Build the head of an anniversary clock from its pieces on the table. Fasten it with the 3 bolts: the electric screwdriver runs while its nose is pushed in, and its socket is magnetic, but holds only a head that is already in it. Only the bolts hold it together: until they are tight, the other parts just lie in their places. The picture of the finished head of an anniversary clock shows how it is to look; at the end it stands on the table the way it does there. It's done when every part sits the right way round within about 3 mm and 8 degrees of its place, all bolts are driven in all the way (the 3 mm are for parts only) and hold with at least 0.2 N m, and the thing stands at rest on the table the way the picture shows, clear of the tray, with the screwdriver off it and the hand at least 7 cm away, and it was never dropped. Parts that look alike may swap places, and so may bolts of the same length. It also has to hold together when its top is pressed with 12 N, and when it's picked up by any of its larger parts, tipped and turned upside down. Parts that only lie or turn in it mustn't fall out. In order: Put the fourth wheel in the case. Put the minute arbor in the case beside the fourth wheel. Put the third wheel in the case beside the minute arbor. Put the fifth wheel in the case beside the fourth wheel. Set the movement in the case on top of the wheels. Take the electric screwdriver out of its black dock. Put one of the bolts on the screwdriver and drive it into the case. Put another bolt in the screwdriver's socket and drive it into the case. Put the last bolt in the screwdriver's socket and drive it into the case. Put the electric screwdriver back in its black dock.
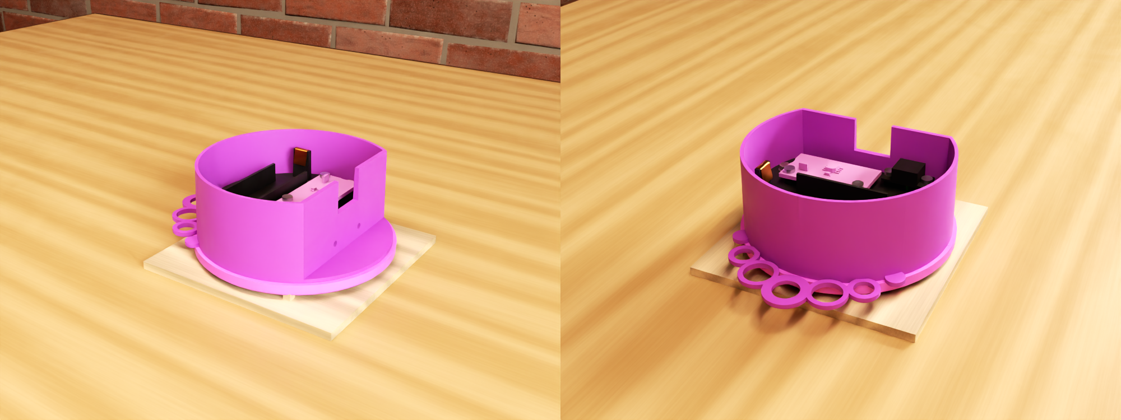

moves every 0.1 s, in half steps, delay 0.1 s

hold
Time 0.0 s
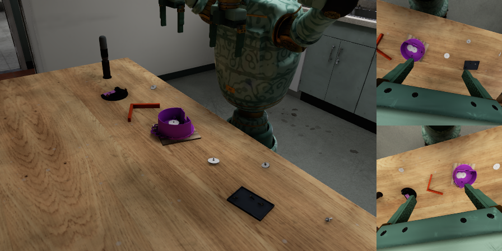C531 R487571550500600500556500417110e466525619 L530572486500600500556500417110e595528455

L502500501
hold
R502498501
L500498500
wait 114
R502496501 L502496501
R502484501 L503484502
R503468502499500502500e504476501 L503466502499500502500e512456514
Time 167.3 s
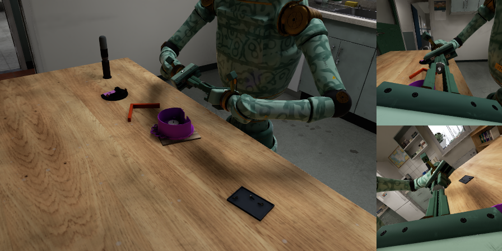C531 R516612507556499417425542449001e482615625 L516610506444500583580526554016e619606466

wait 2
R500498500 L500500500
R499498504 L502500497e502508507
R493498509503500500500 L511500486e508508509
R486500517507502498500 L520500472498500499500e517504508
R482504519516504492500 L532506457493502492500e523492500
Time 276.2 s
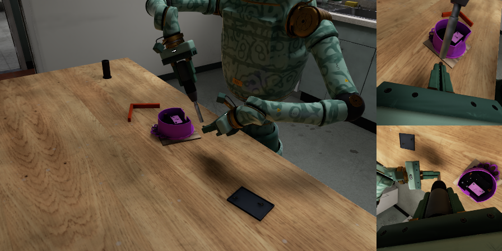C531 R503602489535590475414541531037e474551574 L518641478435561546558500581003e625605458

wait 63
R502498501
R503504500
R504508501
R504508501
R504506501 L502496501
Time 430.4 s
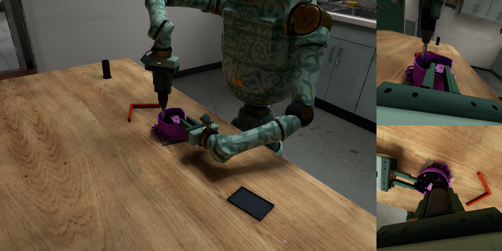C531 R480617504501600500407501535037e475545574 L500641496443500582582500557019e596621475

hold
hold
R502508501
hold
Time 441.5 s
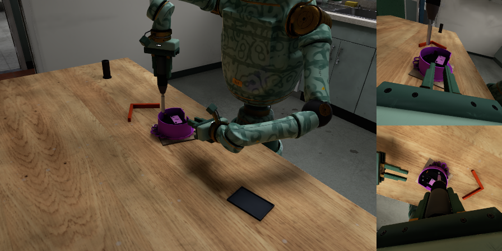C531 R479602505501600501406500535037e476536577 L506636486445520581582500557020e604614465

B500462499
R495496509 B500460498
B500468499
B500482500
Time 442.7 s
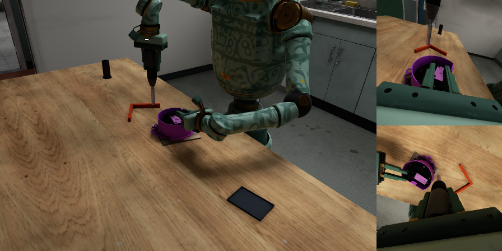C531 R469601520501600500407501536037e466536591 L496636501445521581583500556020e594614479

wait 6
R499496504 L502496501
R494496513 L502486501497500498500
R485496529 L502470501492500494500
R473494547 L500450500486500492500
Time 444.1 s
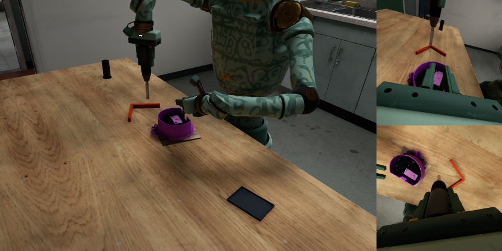C531 R460601536501600500407501536037e458534609 L496619501447537577582500557020e596602469

R448494594 L504430498483500489500
R446494593 L504448498488500493500
R446494590 L503466500494500495500
R446496590 L502484501497502498500
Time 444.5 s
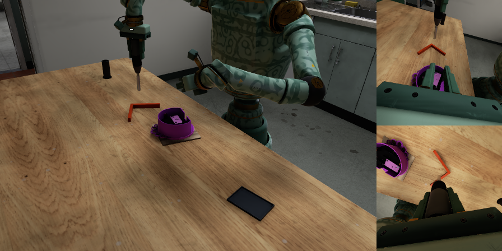C531 R450601553501600500407501536037e455533624 L497607500450548572582500557020e595595464

R445496594
R445494594
R446494593
R446492593
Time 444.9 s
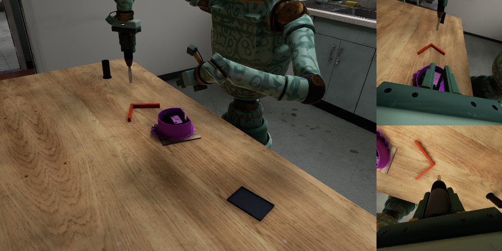C531 R438600572501600500407501536037e455534642 L497605500451550571583500556020e594593463

R445494594
R442492595
R444494593
R445492592
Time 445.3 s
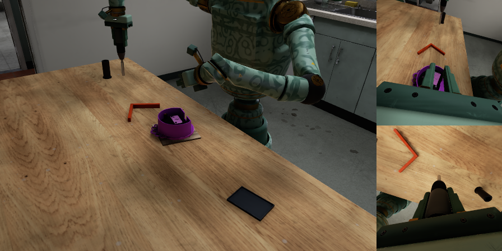C531 R427600592501600500407501536037e458536657 L497605500451550572583500556020e594593463

R445492594
R444494596
R445496597
R445494594
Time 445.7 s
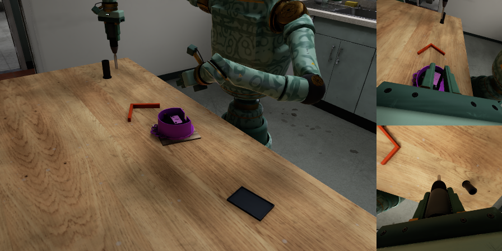C531 R416599611501600499407501536037e461538667 L497605500451550572583500556020e594593463

R446492593e509524527
R446494593 Le500506503
R446498593e504512511
R451498584 L502500501
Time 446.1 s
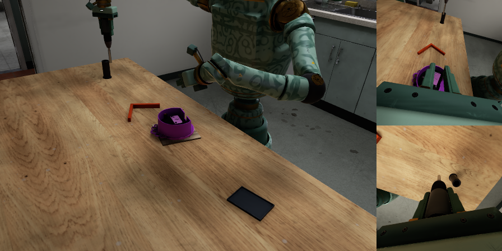C531 R404599631501600499407501536037e463543673 L497605500451550571583500556020e594593464

R460490566
R473494547
R482494529
R492496514
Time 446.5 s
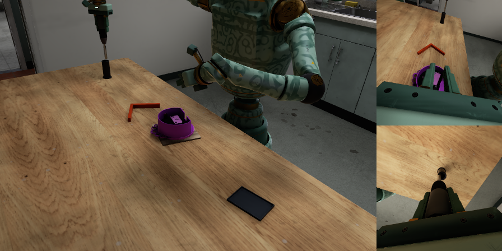C531 R396599645501600499407501536037e463543673 L497605500451550572583500556020e594593464

hold
R501494498499500502500
hold
hold
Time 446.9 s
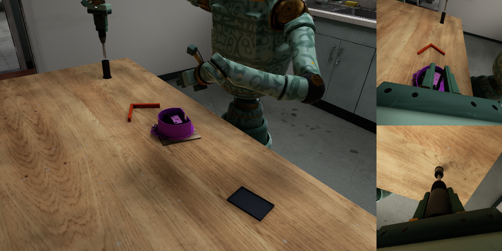C531 R395599647500600500407500536037e463543672 L497605500451550572583500556020e594593464

hold
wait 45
R502502501
R502508501
R502514501
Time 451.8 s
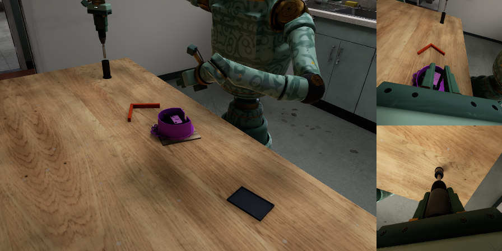C531 R395599647500600499407500536037e463543673 L497605500451550572583500556020e594593464

R500516500
R502514501
R503512500
R503508500
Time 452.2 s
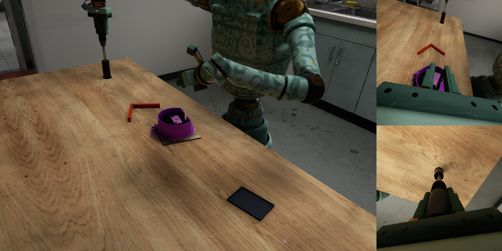C531 R395603647500600499407500536037e463545673 L497605500451550572583500556020e594593464

R502504501
R500500500
hold
hold
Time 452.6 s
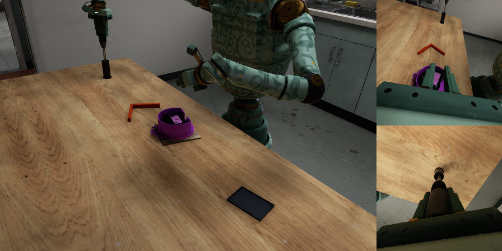C531 R394605647500600499407500536037e463546673 L497605500451550572583500556020e594593464

hold
Re499512502
R503498500
R502508501
R500516500
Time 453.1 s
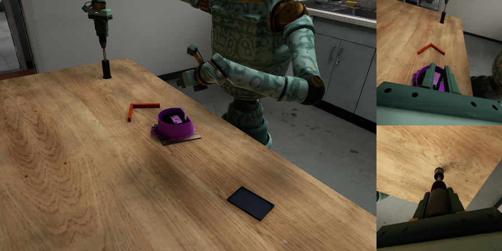C531 R395605647500600499407500536037e463548673 L497606500451550572583500556020e594594463

R503534500
R503546500
R502554501
R502550501
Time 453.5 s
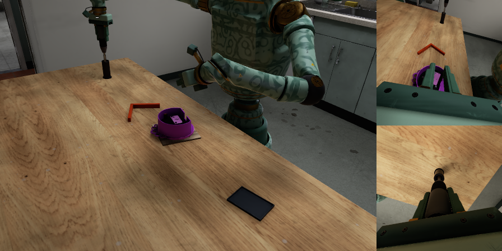C531 R395612647500600499407500536037e462550673 L497605500451550572583500556020e594594463

R503542500
R503530500
R502520501
R502510501
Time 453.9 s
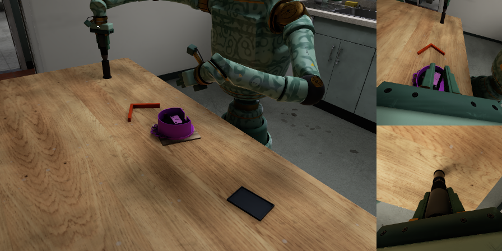C531 R395623647500600499407500536037e462554672 L497605500451550572583500556020e594594463

R502504501
hold
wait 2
R500498500
hold
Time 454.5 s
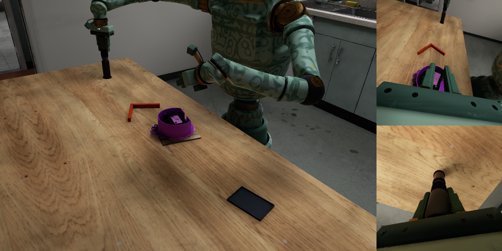C531 R395625647500600499407500536037e462554672 L497605500451550572583500556020e594594463

hold
R502498501500500500523
hold
hold
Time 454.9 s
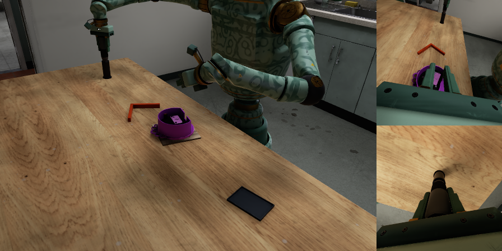C531 R395625647500600499407501536046e461554672 L497605500451550572583500556020e594594463

hold
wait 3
R500488500
R500474500
R500450500
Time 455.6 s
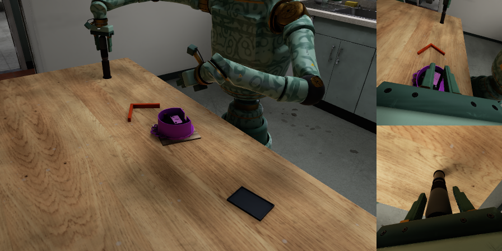C531 R395624647500600499407501536060e462554672 L497605500451550572583500556020e594594463

R502428501
R503412500
R503410500
R500426500
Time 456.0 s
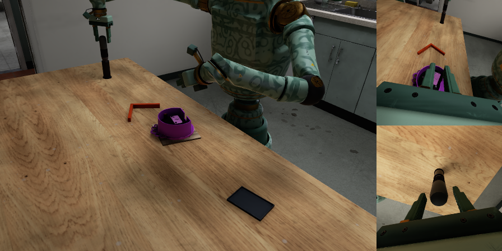C531 R395608647500600499407500536060e463548674 L497605500451550572583500556020e594594463

R500448500
R500470500
hold
hold
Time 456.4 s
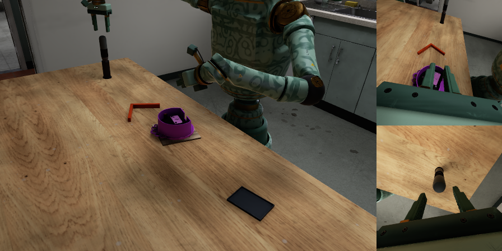C531 R395599647500600499407500536060e463546673 L497605500451550572583500556020e594594463

hold
hold
Re499520502
Le500500500
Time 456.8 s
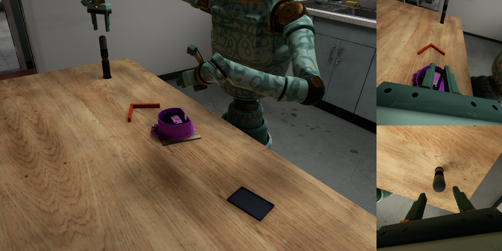C531 R395598647500600499407500536060e463546673 L497605500451550572583500556020e594594463

Re499510502
Le502490504
Re499510502
hold
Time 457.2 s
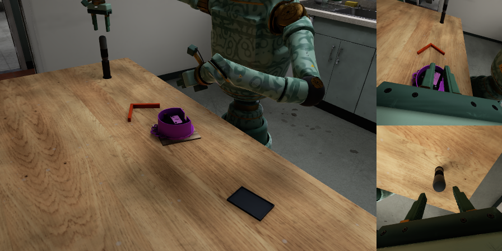C531 R395598647500600499407500536060e463548673 L497605500451550572583500556020e594595463

hold
hold
hold
hold
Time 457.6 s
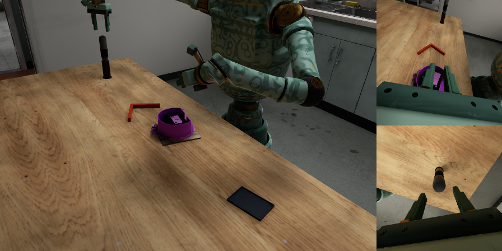C531 R395598647500600499407501536060e463548673 L497605500451550572583500556020e594595462

hold
hold
hold
hold
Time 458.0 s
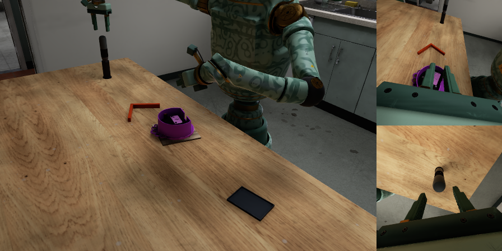C531 R395598647500600499407501536060e463548673 L497605500451550572583500556020e594595463

hold
hold
hold
hold
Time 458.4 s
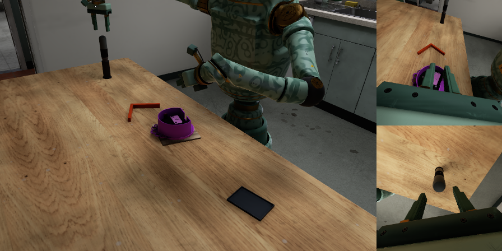C531 R395598647500600499407501536060e463548673 L497605500451550572583500556020e594595463

hold
hold
hold
hold
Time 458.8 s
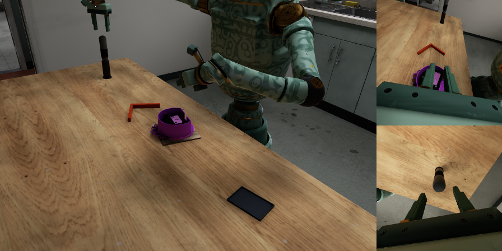C531 R395598647500600499407501536060e463548673 L497605500451550572583500556020e594595463

done
